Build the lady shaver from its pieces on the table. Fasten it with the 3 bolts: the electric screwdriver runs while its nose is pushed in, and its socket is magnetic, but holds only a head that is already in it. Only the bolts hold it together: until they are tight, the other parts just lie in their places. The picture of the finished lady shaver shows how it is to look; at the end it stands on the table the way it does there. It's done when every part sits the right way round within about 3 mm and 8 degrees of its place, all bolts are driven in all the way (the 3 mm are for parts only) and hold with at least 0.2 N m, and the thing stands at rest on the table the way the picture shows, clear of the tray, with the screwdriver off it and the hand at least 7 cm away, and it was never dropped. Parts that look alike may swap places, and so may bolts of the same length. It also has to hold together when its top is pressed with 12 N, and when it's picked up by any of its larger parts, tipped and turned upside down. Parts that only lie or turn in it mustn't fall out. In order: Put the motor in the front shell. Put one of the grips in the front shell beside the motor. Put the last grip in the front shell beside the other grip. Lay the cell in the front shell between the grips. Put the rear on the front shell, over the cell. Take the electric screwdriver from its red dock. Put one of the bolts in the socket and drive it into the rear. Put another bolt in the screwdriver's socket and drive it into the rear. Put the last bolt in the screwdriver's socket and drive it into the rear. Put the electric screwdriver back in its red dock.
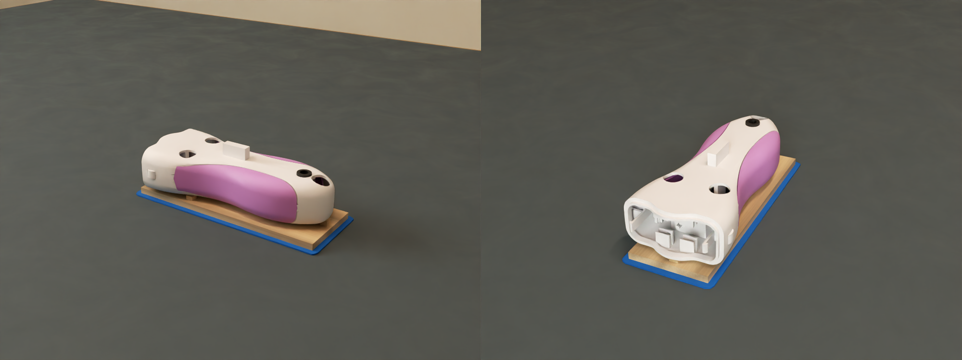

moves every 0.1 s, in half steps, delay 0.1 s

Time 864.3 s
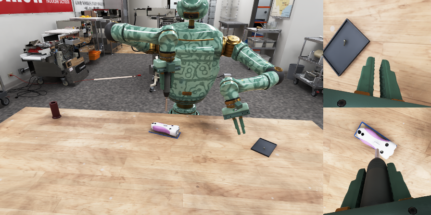C526 R504580460499600500590501544032e443524498 L593625438529589465410538521010e641572490

L584502474536502525500
L576510474533506530500
L562516477527508533500
L536526486516506525500
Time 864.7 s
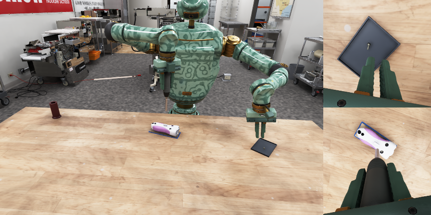C526 R504580460499600500590501544032e443524498 L611626432512599492406514530010e648569494

L513530495506502511500
L500520500
L498506500498500500500
hold
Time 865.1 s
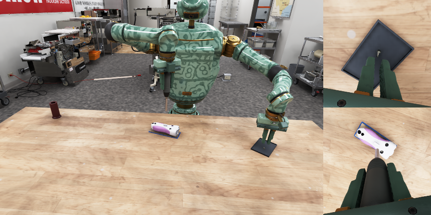C526 R504580460499600500590501544032e443524498 L616631430500600500405500533010e647572495

hold
hold
hold
hold
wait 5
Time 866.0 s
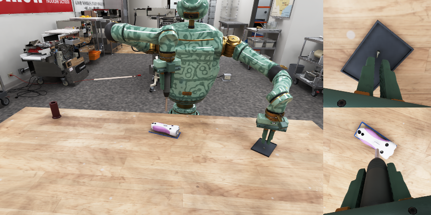C526 R504580460499600500590501544032e443524498 L616631430500600499406500533010e648572495

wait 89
L500500502
L501508504500502500500
L501518504500504500500
L501522504500504500500
L500518502
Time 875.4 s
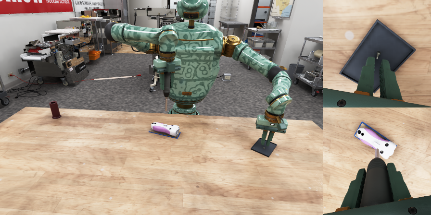C526 R504580460499600500590501544032e443524498 L616634431500600499406500534010e648573495

L500512502
L498508502
L500506502
L500504500
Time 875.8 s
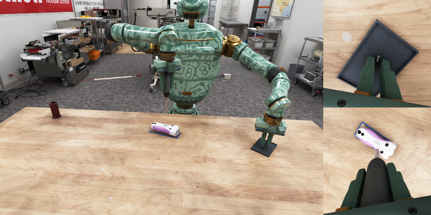C526 R504580460499600500590501544032e443524498 L616637431500600499406500535010e647574496

L500502500
L500500502
hold
L500498502500500500497
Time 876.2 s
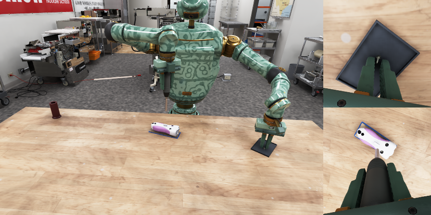C526 R504580460499600500590501544032e443524498 L616637431500600499406500535010e647575496

hold
hold
hold
L500498500
L500500498
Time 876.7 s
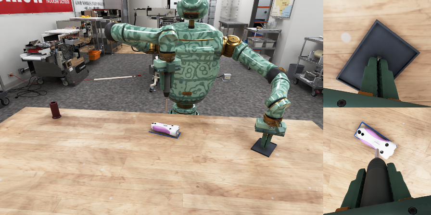C526 R504580460499600500590501544032e443524498 L616637431500600499406500535004e647575496

L499500496
L499502496
hold
L500500500
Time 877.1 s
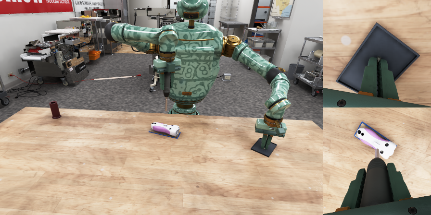C526 R504580460499600500590501544032e443524498 L615638430500600499406500535004e646575495

L500500500500500500495
hold
hold
hold
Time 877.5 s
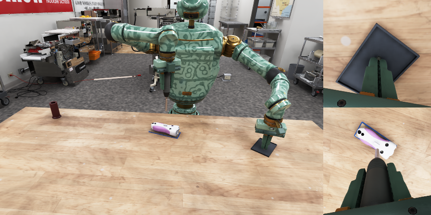C526 R504580460499600500590501544032e443524498 L615638430500600499406500535002e646575495

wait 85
L500498502
L500484502500500498500
L498468500497500497500
L481458506487496486500
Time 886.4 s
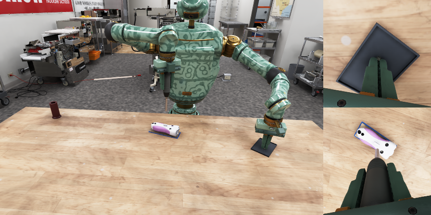C526 R504580460499600500590501544032e443524498 L616637430501600499406501535002e646575495

L458458513474492475500
L437466522463490471500
L424478528456492475500
L414484530453496481500
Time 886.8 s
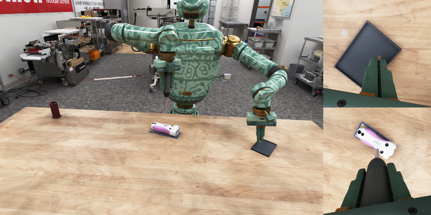C526 R504580460499600500590501544032e443524498 L608629432516597482406521529002e647572495

L410486527452500488500
L408488528452504494500
L408488528451508500500
L408486528452514506500
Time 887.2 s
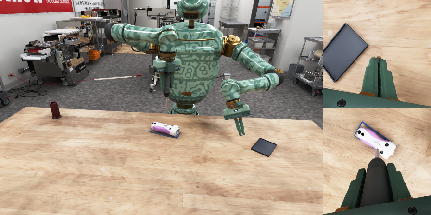C526 R504580460499600500590501544032e443524498 L589626438525583450409538517002e642577493

L408484530453518510500
L406484530454522514500
L403486533455526520500
L401486535460532525500
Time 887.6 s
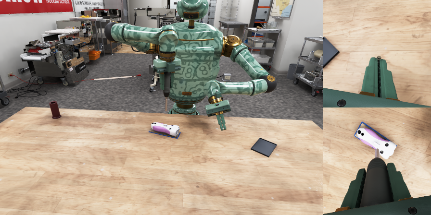C526 R504580460499600500590501544032e443524498 L569623444512561422409538515002e634585493

L399486534465536528500
L399486534469540529500e479494488
L397484536472544531500
L395484537478548531500
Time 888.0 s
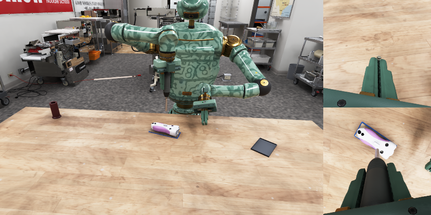C526 R504580460499600500590501544032e443524498 L547620451482538409408525529002e628588492

L395488537484552532500
L396488538488556531500e474472473
L396490538492556528500
L403492523497552523500
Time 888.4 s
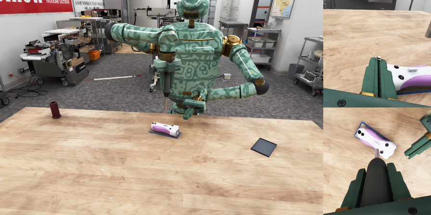C526 R504580460499600500590501544032e443524498 L525616459443517419420510559002e623585488

L413492502500546518500
L436494487502530510500e465472479
L457498480501514504500
L478498484
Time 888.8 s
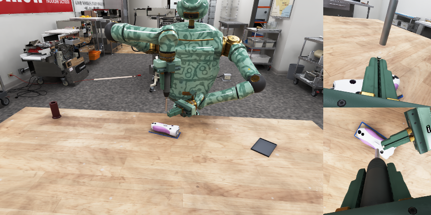C526 R504580460499600500590501544032e443524498 L506615462419506441441500581002e615580483

hold
L502498498
hold
hold
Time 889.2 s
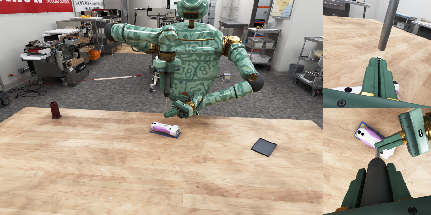C526 R504580460499600500590501544032e443524498 L504615460418506442442500582002e613579482

hold
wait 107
L502492502
L503484503
L503484503
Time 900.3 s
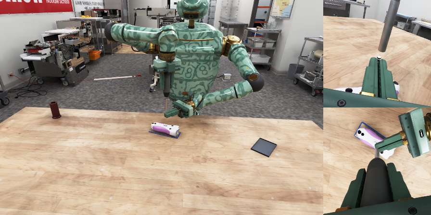C526 R504580460499600500590501544032e443524498 L504614460418506442442500582002e613579482

L500488502
L500490500
L500490500
L500490502
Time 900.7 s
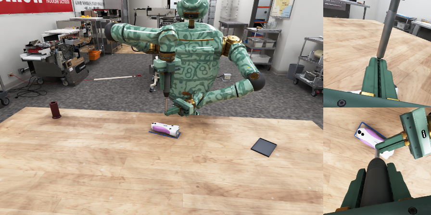C526 R504580460499600500590501544032e443524498 L504611460418506442442500582002e614577482

L500490502
L498486502
L498484500
L498486500
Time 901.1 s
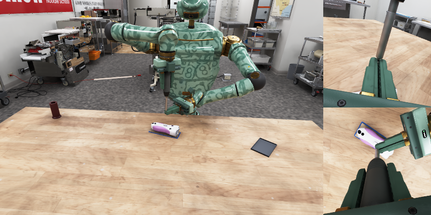C526 R504579460499600500590501544032e443523498 L504610460419507442442500582002e614576482

hold
L500496502
L500502502
L498506502
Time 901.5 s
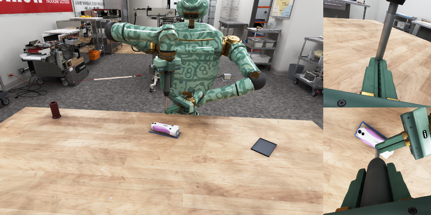C526 R504579460499600500590501544032e443523498 L504610460418506442442500582001e614576481

hold
L500502502
hold
hold
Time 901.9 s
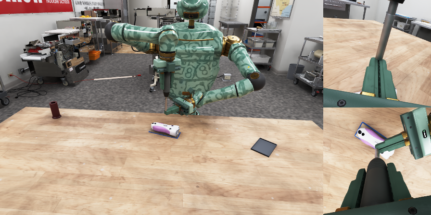C526 R504579460499600500590501544032e443523498 L504610460418506442442500582001e614577482

L500498502
hold
hold
hold
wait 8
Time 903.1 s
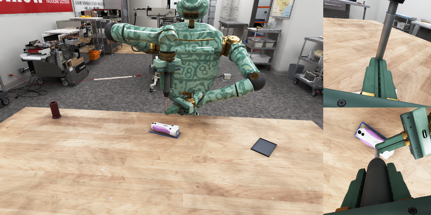C526 R504579460499600500590501544032e443524498 L504611460418506442442500582001e614577482

hold
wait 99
L500500502500500500514
L500500502500500500511
L500502502
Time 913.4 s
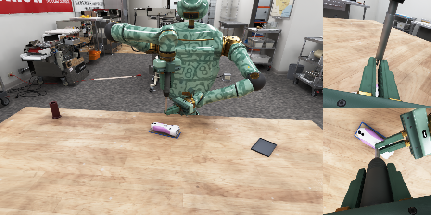C526 R504580460499600500590501544032e443524498 L504610460418506442442500582015e614577482

hold
L505500503
L517502515
R497498503 L527508523503500495495e521492502
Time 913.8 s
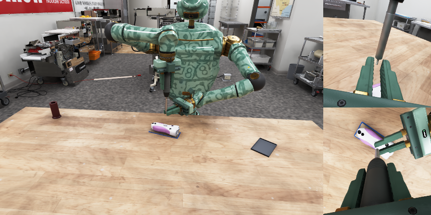C526 R504580460499600500590501544032e443524498 L504611460418506442442500582012e614577482

R483500508 L527526519513500483500
R468502511e470514514 L514540509517500476500
R450508517 L500544502514500481500e488486492
R441516523 L493534497506500491500
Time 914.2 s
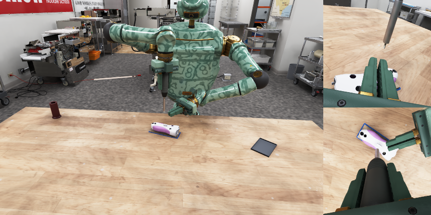C526 R501580461499600500590501544032e439525499 L509616463420518443442500582003e617574482

R442534525 L496524499
R453542520 L498504498500500498500
R474556514
R491558506
